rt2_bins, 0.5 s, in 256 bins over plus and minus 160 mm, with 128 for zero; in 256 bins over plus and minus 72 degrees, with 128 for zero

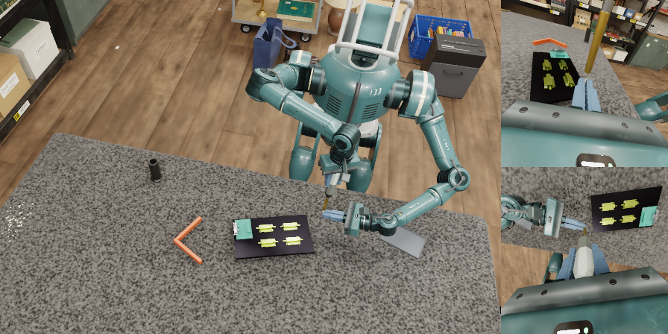R 443 -27 301, 0 0 -100, 43 -90 0, 27. L 442 -15 109, -10 -97 -21, -99 10 0, 2. Base. Camera 1270 -137 1359, -61 -12 -79, -23 97 3

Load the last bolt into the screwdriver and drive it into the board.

0 126 125 119 128 128 128 255 128 128 128 128 128 128 248 128 128 128
